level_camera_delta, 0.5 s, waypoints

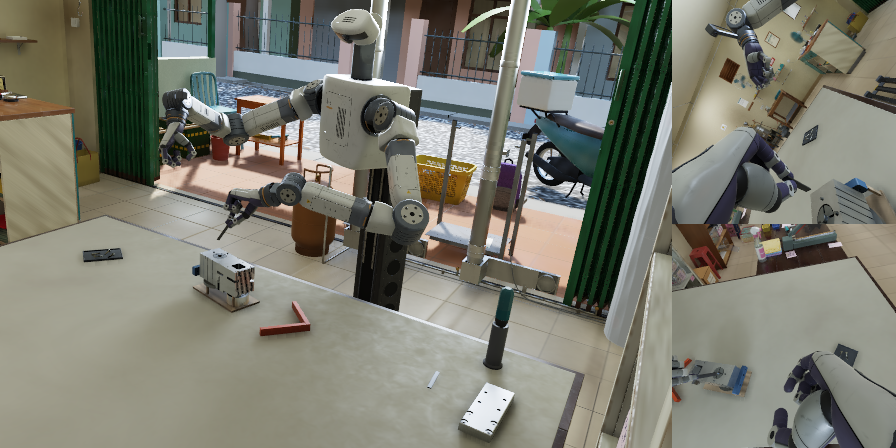R -423 470 1744, 63 72 -27, -69 37 -62, 11, tips 18 28 106, 18 65 107, 7 44 74, -10 40 66, -22 39 59. L -251 570 1547, -53 85 -6, 72 41 -56, 0, tips 15 -38 124, 17 -50 125, 6 -45 63, -10 -43 56, -22 -42 51. Base. Camera 778, 3 34 94, 100 -9 0

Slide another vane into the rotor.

R496498510503503499501t500500500i500500500m500500500r500500500l500500500 L510519503464501486500t503486495i501507498m500500500r500500500l500500500 B500500500
